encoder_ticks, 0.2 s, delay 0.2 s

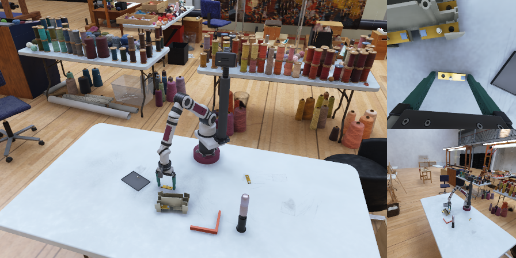R joints -22 41 113 -8 30 151, 343 138 14, 0 0 -100, 69 -72 0, 80. Camera 774 1251 1174, -40 -73 -55, -88 48 0
1799,2519,3329,1961,2393,3762,80

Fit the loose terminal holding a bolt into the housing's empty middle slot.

1799,2519,3330,1961,2392,3759,59
